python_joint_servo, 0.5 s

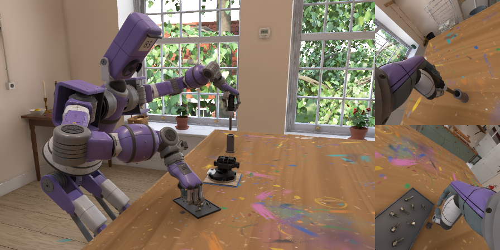R joints 109 61 -88 120 41 -84 92, 526 -254 798, 1 0 -100, 88 -47 0, 0, tips 17 36 106, 19 58 108, 7 43 74, -10 40 66. L joints 130 81 -76 111 65 -91 53, 503 429 991, -2 5 -100, -87 -49 0, 22, tips 14 -27 124, 23 -64 125, 7 -63 126, -10 -43 56. Torso joints 308. Base. Camera 816 -1068 1256, -34 91 -22, 94 34 -1
right.servo_j([1.897, 1.065, -1.529, 2.101, 0.708, -1.468, 1.607])
right.gripper.move(0.000)
right.move_thumb(0.017, 0.036, 0.106)
right.move_index(0.019, 0.058, 0.108)
right.move_middle(0.007, 0.043, 0.074)
right.move_ring(-0.010, 0.040, 0.066)
left.servo_j([2.275, 1.414, -1.320, 1.929, 1.140, -1.583, 0.931])
left.gripper.move(0.022)
left.move_thumb(0.014, -0.027, 0.124)
left.move_index(0.023, -0.064, 0.125)
left.move_middle(0.007, -0.063, 0.126)
left.move_ring(-0.010, -0.043, 0.056)
torso.move(0.308)
base.move(0.000, 0.000, 0.000)

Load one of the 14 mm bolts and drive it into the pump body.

right.servo_j([1.887, 1.050, -1.528, 2.099, 0.702, -1.509, 1.655])
right.move_thumb(0.017, 0.036, 0.105)
right.move_index(0.018, 0.058, 0.107)
left.servo_j([2.276, 1.413, -1.319, 1.929, 1.141, -1.585, 0.930])
left.gripper.move(0.007)
left.move_thumb(0.018, -0.056, 0.114)
left.move_index(0.021, -0.048, 0.119)
left.move_middle(0.006, -0.051, 0.121)
